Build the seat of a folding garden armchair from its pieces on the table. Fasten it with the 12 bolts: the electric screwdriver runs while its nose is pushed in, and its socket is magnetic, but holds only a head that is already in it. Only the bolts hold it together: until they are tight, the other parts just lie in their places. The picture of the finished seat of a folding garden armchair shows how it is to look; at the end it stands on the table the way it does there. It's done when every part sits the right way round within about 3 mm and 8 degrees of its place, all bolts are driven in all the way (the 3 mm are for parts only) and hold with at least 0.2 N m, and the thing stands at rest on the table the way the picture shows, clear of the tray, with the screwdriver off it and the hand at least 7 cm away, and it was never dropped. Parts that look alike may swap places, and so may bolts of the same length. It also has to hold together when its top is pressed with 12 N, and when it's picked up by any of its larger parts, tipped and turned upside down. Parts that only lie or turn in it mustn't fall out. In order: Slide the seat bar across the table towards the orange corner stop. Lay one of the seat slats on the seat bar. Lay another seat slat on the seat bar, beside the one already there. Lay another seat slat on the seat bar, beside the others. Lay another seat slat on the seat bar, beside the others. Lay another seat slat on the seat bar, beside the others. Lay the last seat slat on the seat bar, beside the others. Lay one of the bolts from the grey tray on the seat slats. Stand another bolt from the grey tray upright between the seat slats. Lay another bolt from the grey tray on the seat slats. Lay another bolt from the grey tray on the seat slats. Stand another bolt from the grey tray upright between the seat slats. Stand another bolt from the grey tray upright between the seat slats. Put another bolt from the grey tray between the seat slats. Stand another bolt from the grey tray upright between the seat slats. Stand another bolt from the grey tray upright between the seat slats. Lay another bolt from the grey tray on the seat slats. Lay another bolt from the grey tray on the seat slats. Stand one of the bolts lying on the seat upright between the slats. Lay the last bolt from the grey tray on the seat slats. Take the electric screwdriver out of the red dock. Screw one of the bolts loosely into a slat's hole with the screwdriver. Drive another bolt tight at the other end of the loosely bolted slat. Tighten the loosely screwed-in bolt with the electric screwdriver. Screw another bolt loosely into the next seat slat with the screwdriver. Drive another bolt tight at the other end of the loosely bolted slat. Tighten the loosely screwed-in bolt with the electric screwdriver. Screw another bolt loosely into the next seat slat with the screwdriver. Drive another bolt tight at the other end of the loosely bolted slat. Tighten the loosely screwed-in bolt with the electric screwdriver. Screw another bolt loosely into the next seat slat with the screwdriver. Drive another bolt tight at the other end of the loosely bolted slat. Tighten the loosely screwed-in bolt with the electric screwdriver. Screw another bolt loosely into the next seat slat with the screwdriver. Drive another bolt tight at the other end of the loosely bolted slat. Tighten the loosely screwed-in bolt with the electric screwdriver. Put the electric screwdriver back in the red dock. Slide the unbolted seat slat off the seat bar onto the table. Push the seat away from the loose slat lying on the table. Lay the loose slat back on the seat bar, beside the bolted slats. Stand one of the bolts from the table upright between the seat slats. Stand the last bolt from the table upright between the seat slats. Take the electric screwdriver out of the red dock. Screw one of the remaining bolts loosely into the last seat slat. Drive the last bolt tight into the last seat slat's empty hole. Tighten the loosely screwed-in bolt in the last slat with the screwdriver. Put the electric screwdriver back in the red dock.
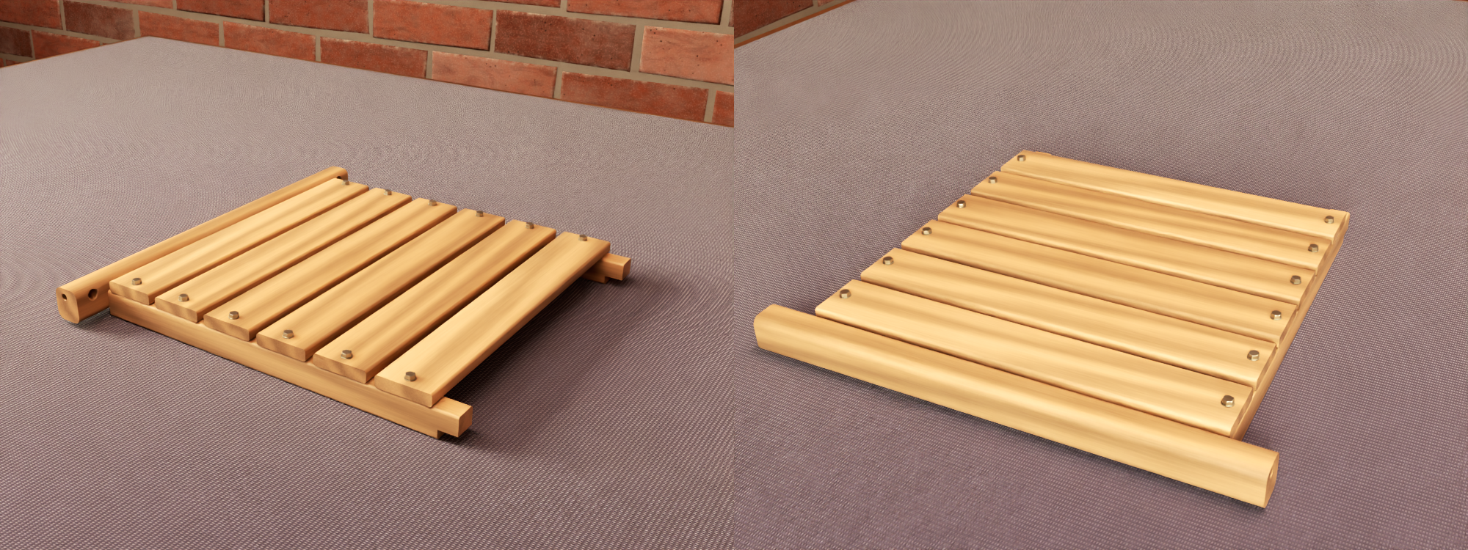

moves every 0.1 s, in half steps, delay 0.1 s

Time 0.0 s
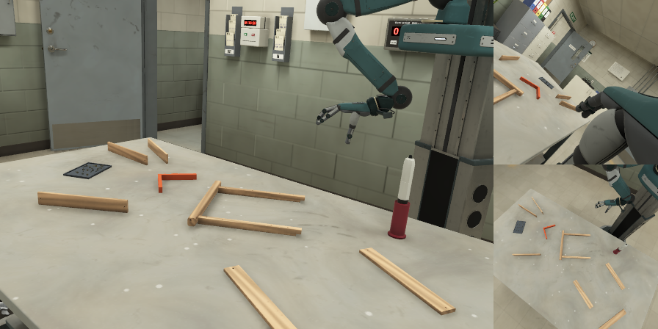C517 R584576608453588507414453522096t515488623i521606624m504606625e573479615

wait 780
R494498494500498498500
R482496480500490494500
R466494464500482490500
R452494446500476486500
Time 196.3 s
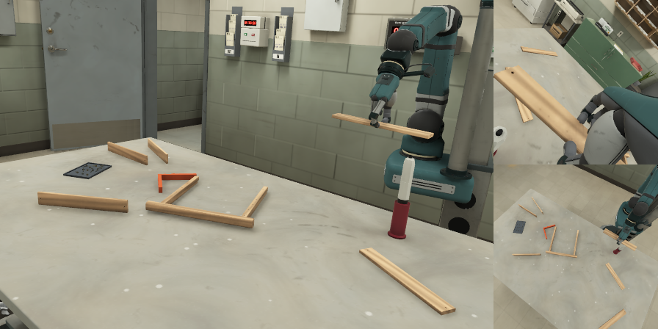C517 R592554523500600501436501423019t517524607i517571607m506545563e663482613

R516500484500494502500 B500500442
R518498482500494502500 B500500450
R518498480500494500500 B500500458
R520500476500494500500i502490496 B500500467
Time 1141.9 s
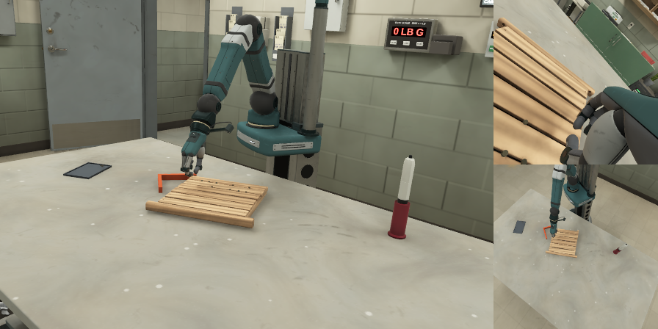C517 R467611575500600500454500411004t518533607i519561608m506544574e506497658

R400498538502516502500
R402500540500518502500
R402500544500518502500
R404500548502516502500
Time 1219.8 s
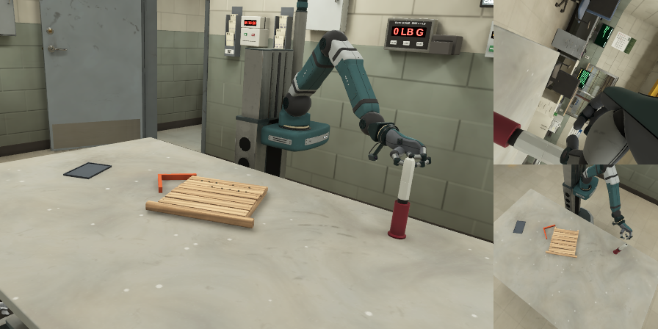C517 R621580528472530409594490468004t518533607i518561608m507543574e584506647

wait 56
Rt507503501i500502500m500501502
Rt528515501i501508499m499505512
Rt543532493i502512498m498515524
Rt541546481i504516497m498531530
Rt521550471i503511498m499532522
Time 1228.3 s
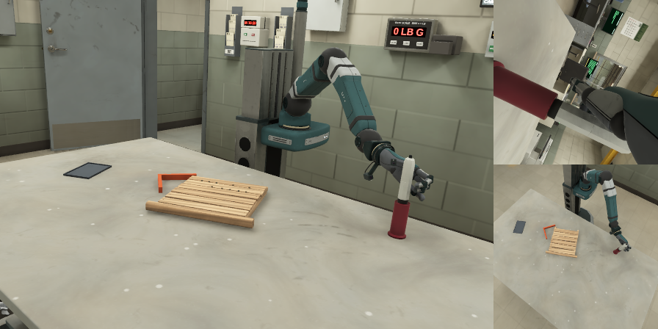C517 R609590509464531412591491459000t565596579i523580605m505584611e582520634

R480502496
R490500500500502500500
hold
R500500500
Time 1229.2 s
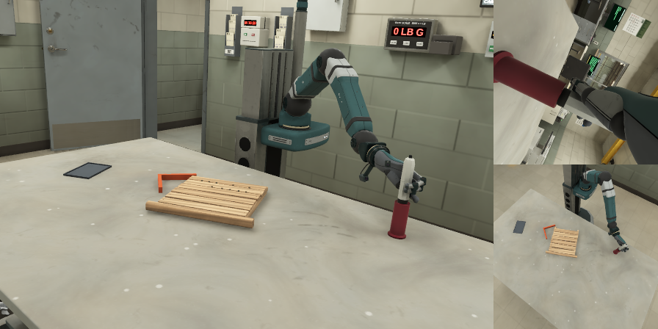C517 R605591508462531413590491458000t563596579i523573600m505576606e581521633

R502500498t495502499i499493495m500492494
R502500496502500502500t497501500i499492494m500491493
R502500496504500502500t497501500i500493494m500492493
R504500494504500502500t499500500i500494495m500494494
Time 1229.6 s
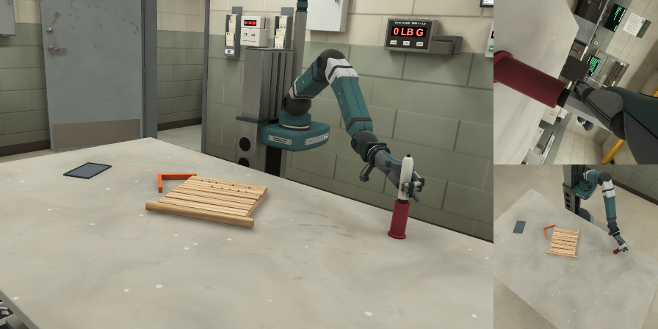C517 R606591507462531413590492458000t559598579i522564594m505564598e581521633

R506500492506498504500t502499501i500495495m500495494
R506502490506498504500t505497501i500495495m500495494
R504502490506498504500i500496495m500496494
R504502490506500504500i500496494m500496494
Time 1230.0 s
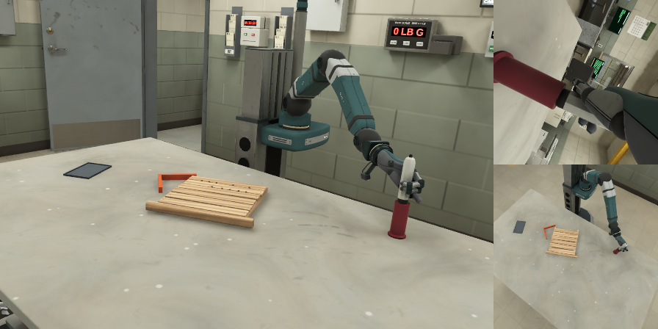C517 R607591506462534414591495458000t562597579i522558590m505558591e581522633

R504504490508498504500i500496494m500497494
R504504490506500504500i500496494m500497494
Ri500496494m500497494
Ri500497494m500498494
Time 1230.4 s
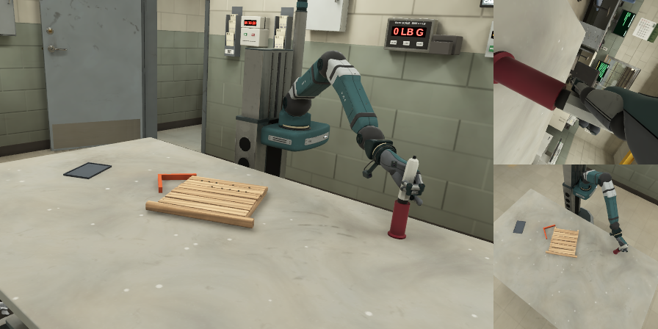C517 R608592504462537415591500459000t564596579i522552587m505554582e582523632

Ri500497494m500498494
Ri500497494m500498494
Ri500497494m500498494
Ri500497494m500499494
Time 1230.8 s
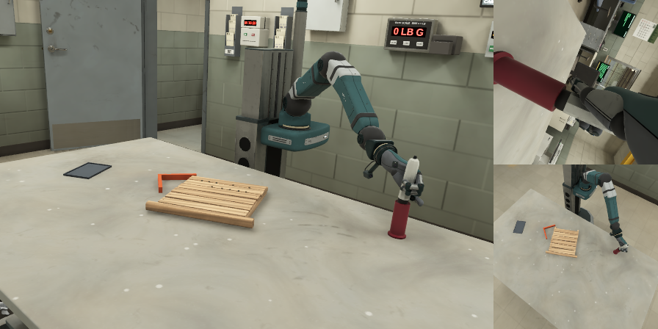C517 R608592504462537415591500459000t564596579i522549585m505551579e582524632

Ri500497494m500499494
Ri500497493m500499494
Rm500499493
R494500500i500498493m500499493
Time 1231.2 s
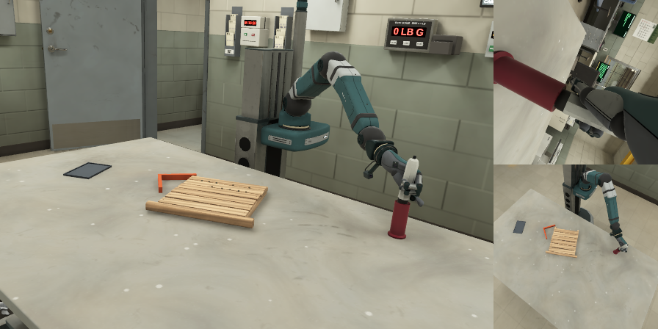C517 R608592504462536415591500459000t564596579i522546583m505548577e582524632

Ri500498493
R496490502i500498493m500500493
R496470502502500500500i500498493m500500493
R496446504i500498493m500500493
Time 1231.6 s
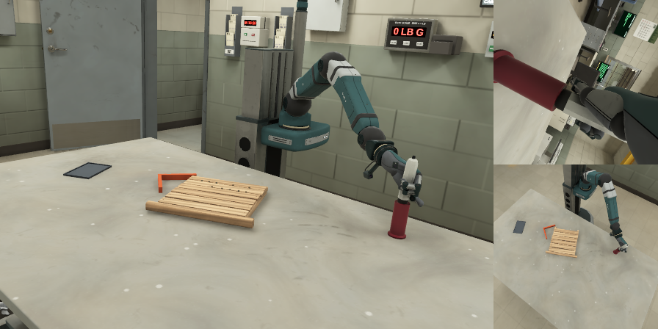C517 R608592504462536415591500459000t564596579i522544581m505545576e582524632

R498424506i500498493m500500492
R500418504i500498493
R502416502i500498493m500501492
R502420500i500498493m500501492
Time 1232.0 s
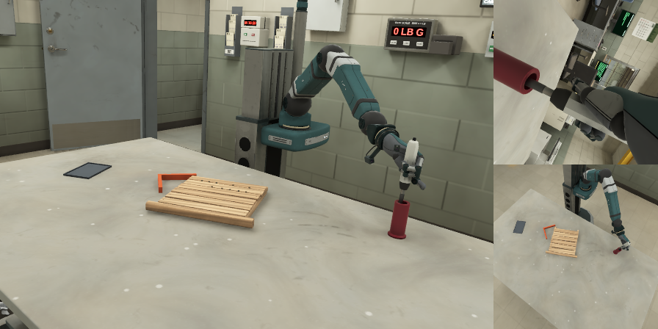C517 R607578504461536415591500459000t563597578i521541579m505543574e581517636

R500418500i500499493
R484426506502502500500i500499492m500501492
R450448518502506500500i500499492m500502492
R422472530502510500500m500502492
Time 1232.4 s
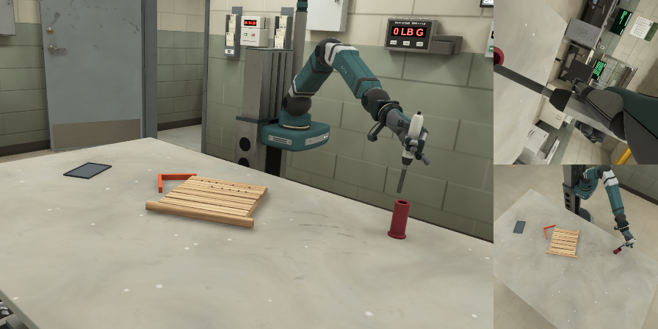C517 R605561505461536416591500458000t563597578i521538576m505540571e578509642

R408486538502512498500i500499492m500502492
R406492542500514498500m500502492
R402500540500514498500i501499492m500502492
R398502536502514500500i501500492m500502492
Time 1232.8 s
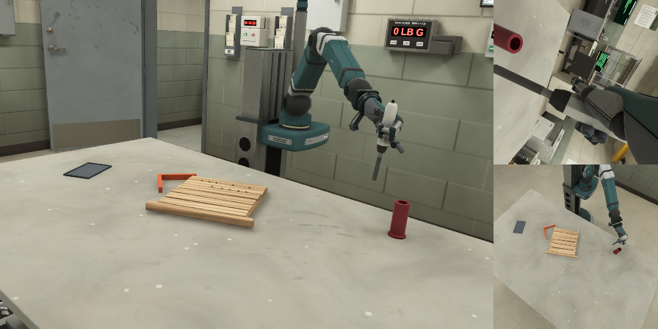C517 R587558513454537419587500450000t563597578i521536574m505538569e571501649

R396500534502516500500i500500492m500503492
R396498534502516498500i500500492m500503491
R400498536500516498500i500500492
R402498538500516498500i500500492
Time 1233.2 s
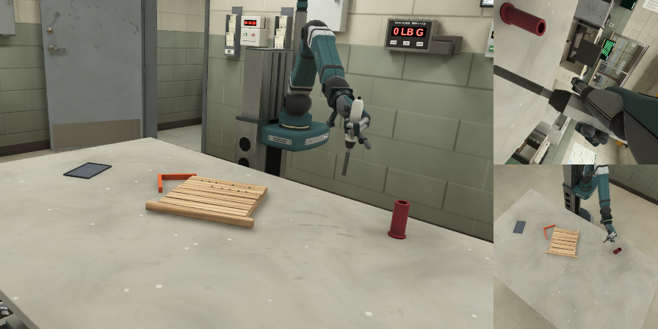C517 R569559519447537424582500442000t563597578i521534572m505537567e567498654

R402498542502516498500i500500492m500503491
R402498544502516500500
R408502544500516500500
R412508546500516498500m500504491
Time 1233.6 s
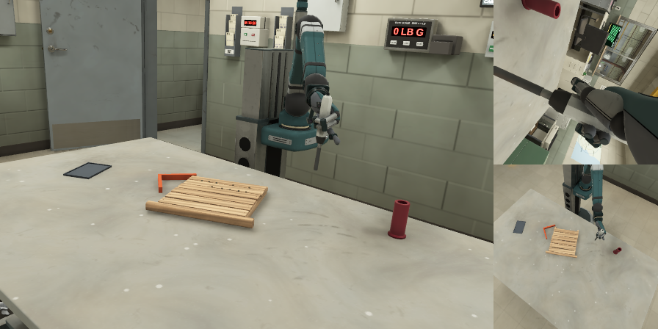C517 R549559528439537430575499434000t563597579i521533570m505535565e562494660

R414512550502516498500
R414514556502516498500
R416516560500516498500m500504491
R420518562500516500500
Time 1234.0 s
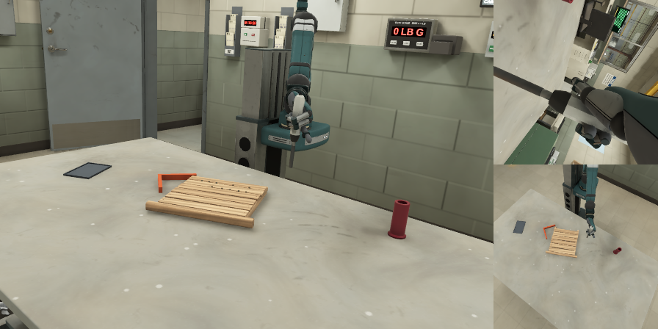C517 R532561538432538438567498426000t563597578i521532570m505535564e558491665

R422522564500516500500
R422524566500516498500
R424524568500518498500
R426526570502518498500
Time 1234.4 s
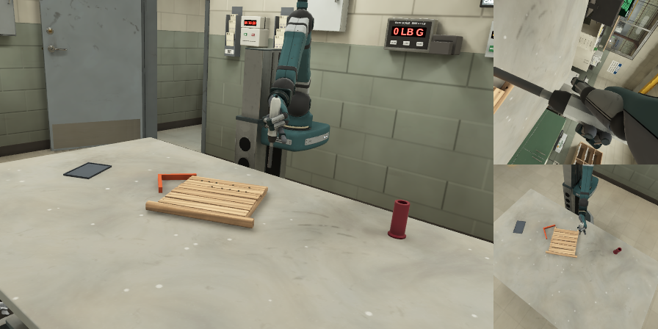C517 R516566552425538445558497419000t563597578i521532569m505534564e555489671

R430528570502518500500
R432532568500518500500
R430530564500518498500
R432526564500518498500
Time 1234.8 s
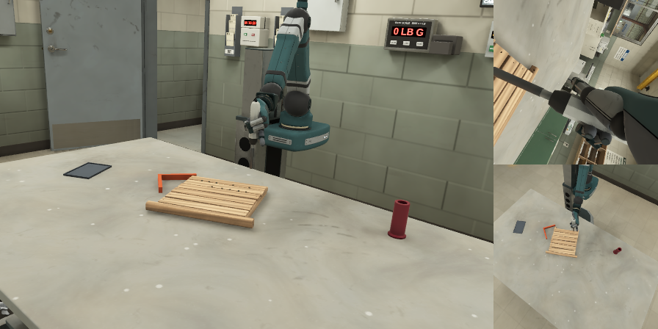C517 R500573568419538455547497412000t563597578i521532569m505534564e551488674

R438522564500518498500
R448520558500516500500
R458516544502512500500
R470510528502508500500
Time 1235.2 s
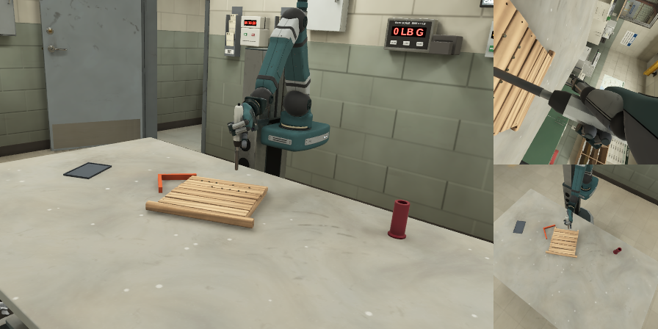C517 R489577580415538464537496407000t563597578i521532569m505534564e548488676

R486504514
R494500506
hold
hold
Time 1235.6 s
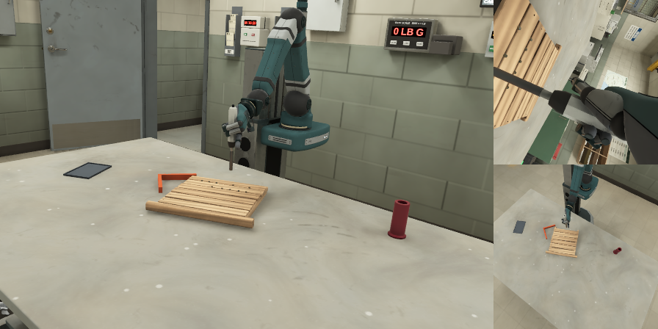C517 R486578582414539467535497406000t563597578i521532569m505534564e548488676

R500498500500500498500
hold
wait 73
R498500504498502498500
R484502514496506500500
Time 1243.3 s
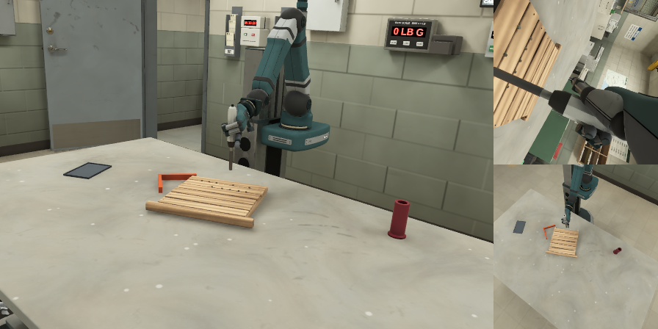C517 R486578582414539467535497406000t563597578i521532569m505534564e548488676

R470506524494508502500
R464516528492510502500
R468524526492510500500
R480526516
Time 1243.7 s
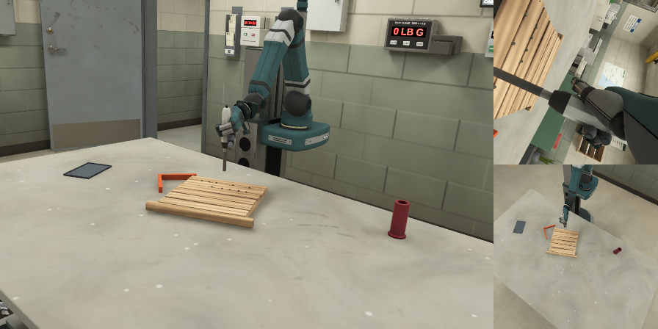C517 R480581587412536470529492405000t563597578i521532569m505534564e545489675

R492524506
R500518502
R502512500
R502506500500500500500
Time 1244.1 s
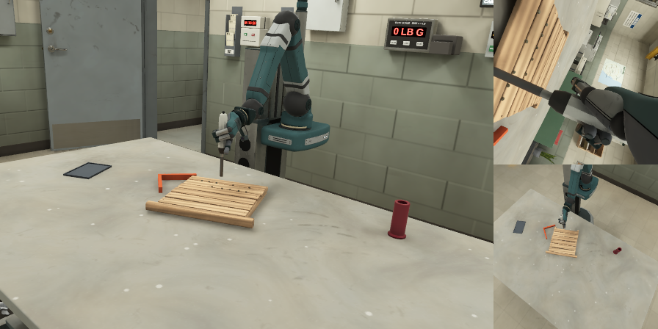C517 R478585588411536471528491404000t563597578i521532569m505534563e542491671

hold
hold
R500498500
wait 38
R502500500
R502504500
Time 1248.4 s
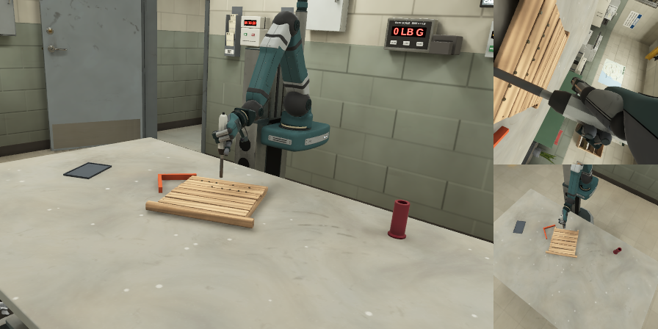C517 R478586588411536471528491404000t563597578i521532569m505534563e542491671

R500506498
hold
R500502500
R500502500
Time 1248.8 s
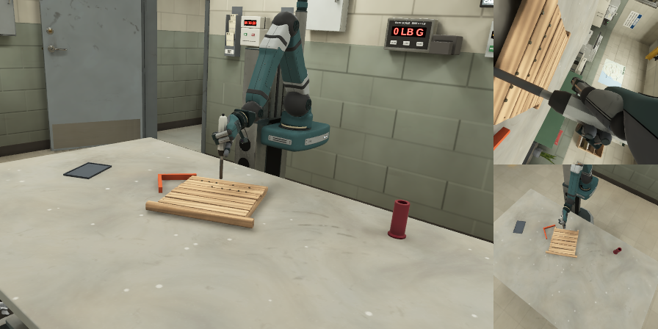C517 R478587588411536471528491404000t563597578i521532569m505534563e541492670

R500504500
R500504500
R500504500
R500502498
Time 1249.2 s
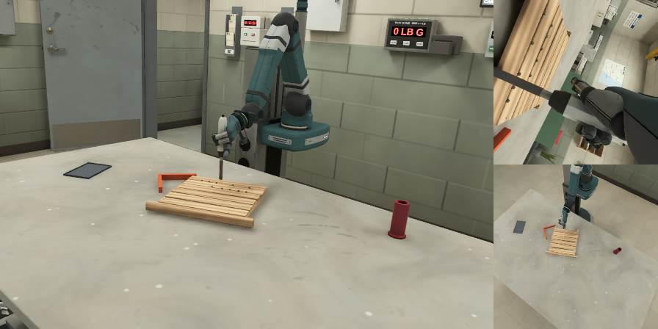C517 R478588588411536471528491404000t563597578i521532569m505534563e541493669

hold
R502498496
hold
R500500496
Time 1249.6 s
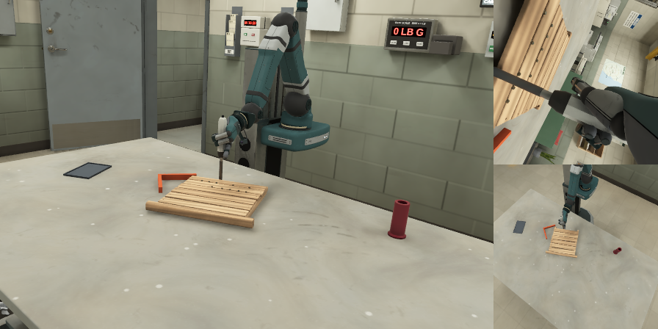C517 R478588588411536471528491404000t563597578i521532569m505534563e540493669

hold
R502500498
R502498498
hold
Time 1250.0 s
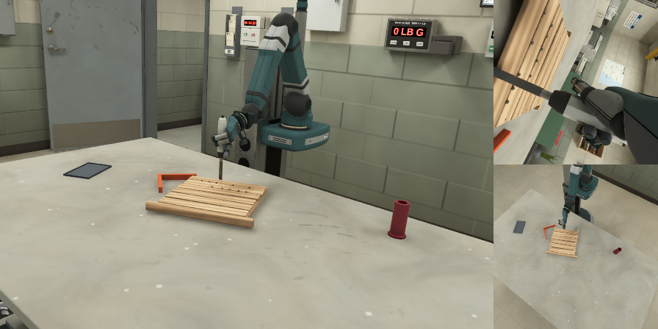C517 R478588587411536471528491404000t563597578i521532569m505534563e540493668

hold
R502498504
hold
hold
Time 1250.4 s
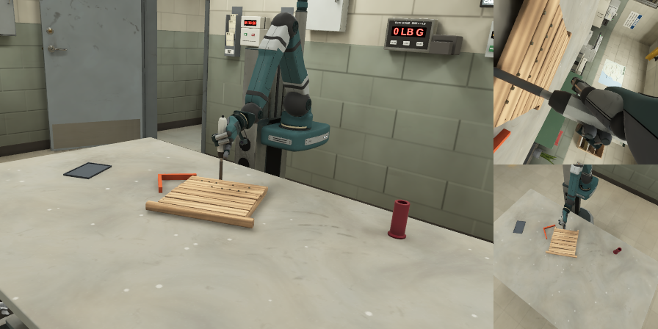C517 R478588587411536471528491404000t563597578i521532569m505534563e540493669

R500500500
hold
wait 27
R502496500
R502480502
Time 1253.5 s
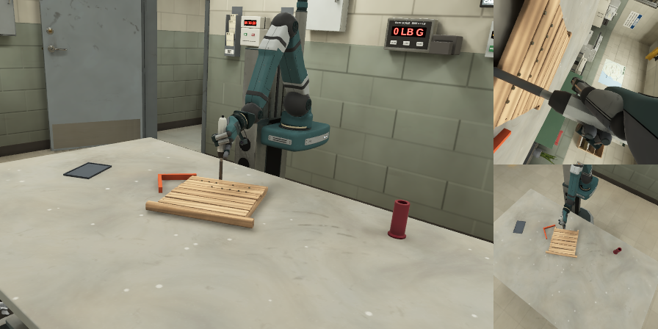C517 R478588587411536471528491404000t563597578i521532569m505534563e540493669

R502464498
R498460474500498500500
R490468446500496498500
R482478424500496498500
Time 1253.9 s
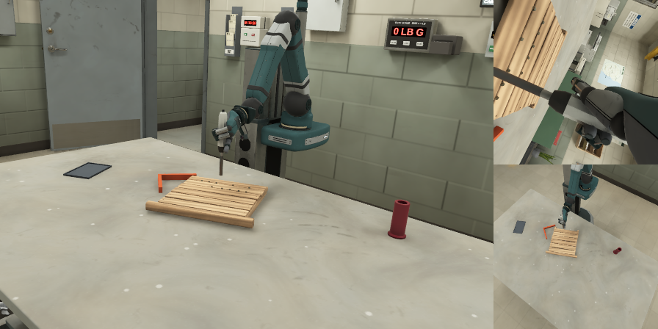C517 R478582586411535470529491405000t563597578i521532569m505534563e543491671

R480486418500494500500
R484496426
R488504440
R494508466500498498500
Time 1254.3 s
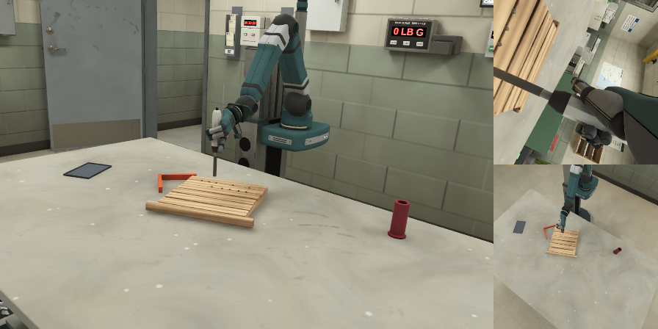C517 R473580569412535467532491406000t563597578i521532569m505534563e539496663

R500510488
R504510498
R504508500
R502508498
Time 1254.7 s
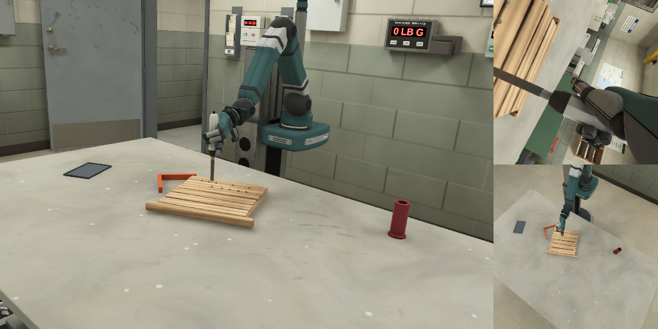C517 R472582566413536467532491406000t563597578i521532569m505534563e538497662

R500504498
R500502500
hold
hold
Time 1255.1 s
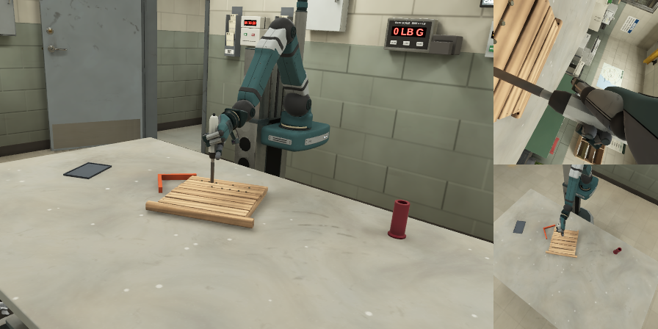C517 R472583566413536467532491406000t563597578i521532569m505534563e538498661

R500498500
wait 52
R502500500
R504502500
R502504500
R500504498
R500504498500500500500
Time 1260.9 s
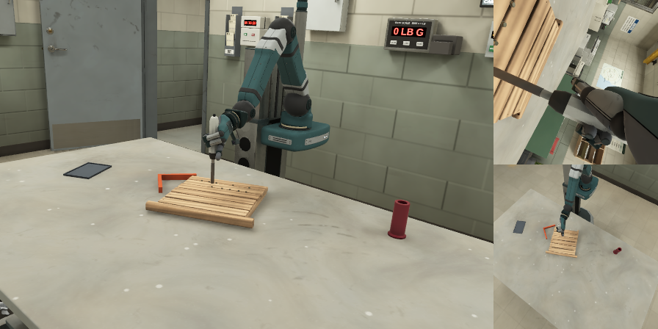C517 R473584566413536467532491406000t563597578i521532569m505534563e538498660

R500504500
R502506500
R500506500
R500504500
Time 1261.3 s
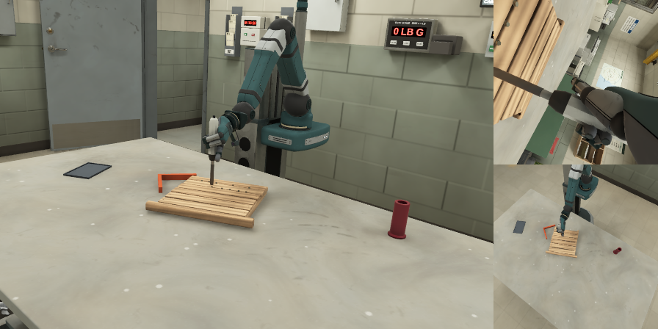C517 R472585565413535467532491406000t563597578i521532569m505534563e537499660

R500502502
hold
hold
hold
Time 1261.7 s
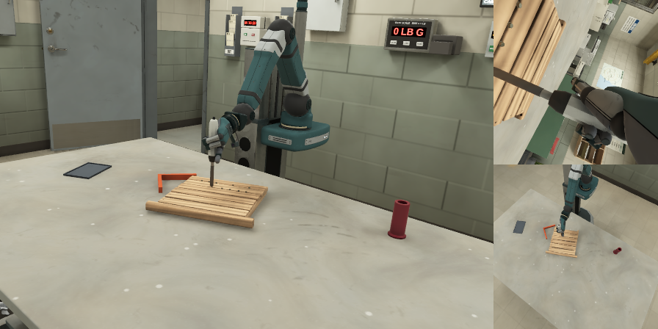C517 R472586566413535467532491406000t563597578i521532569m505534563e537499659

hold
hold
hold
R504500500
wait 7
R500500502
R500502502
hold
